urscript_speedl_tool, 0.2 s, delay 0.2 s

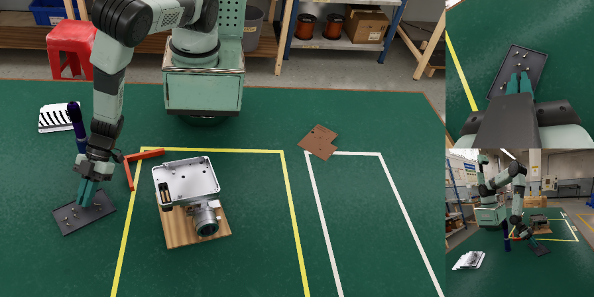R -341 843 641, -26 72 -64, -92 0 39, 8. Camera 869, 3 70 72, 100 -5 0

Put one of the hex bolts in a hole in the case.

speedl(in_tool([0.115, -0.054, -0.128, 0.07, -0.19, 0.19]), a=5)
rq_move(239)
